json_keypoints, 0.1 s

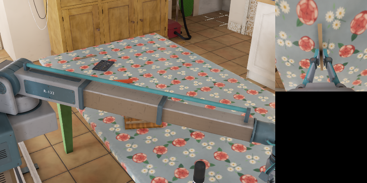R 689 -777 47, 1 0 -100, -18 98 0, 9. Base. Camera -121 -1232 914, 44 75 -50, 86 -52 -2
{"arm": {"points": [688.3, -777.1, 167.3, 691.5, -791.0, 47.3, 686.4, -762.8, 47.4]}, "base": [0.0, 0.0, 0.000]}

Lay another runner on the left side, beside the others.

{"arm": {"points": [687.7, -719.8, 183.0, 689.3, -732.5, 63.0, 685.1, -706.8, 63.0]}, "base": [0.0, 0.2, 0.000]}
